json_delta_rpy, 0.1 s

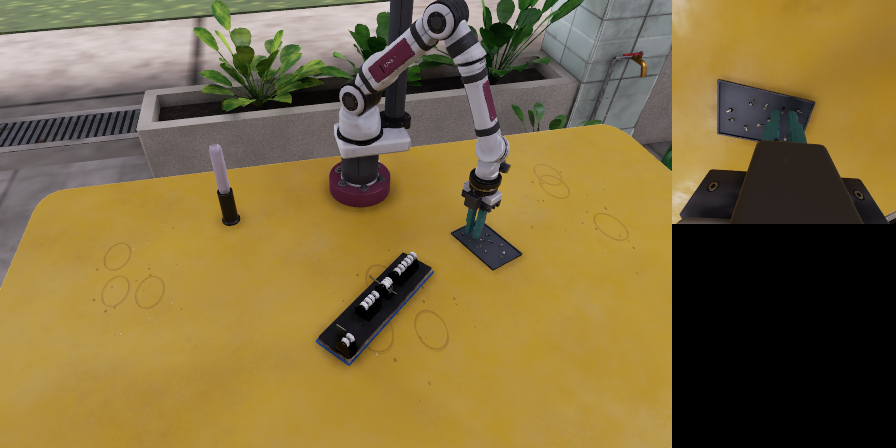R 260 228 31, 0 0 -100, -87 -49 0, 12. Camera 1053 -237 860, -73 11 -68, 18 98 -2

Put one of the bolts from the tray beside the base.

{"arm": {"position": {"x": 0.1, "y": 0.5, "z": -3.5}}}
